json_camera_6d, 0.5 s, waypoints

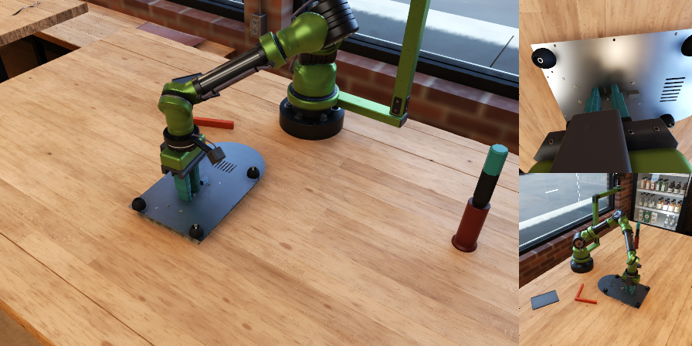R -149 37 1033, 1 77 63, 43 -57 70, 22. Camera 720, 0 -77 -63
{"arm": {"position": [-0.149, 0.037, 1.033], "rotation": [-0.902, -0.270, 0.338, 0.432, -0.573, 0.696], "gripper": 0.022}}

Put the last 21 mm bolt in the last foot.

{"arm": {"position": [-0.144, 0.033, 1.026], "rotation": [-0.751, -0.661, -0.003, 0.486, -0.554, 0.676], "gripper": 0.022}}
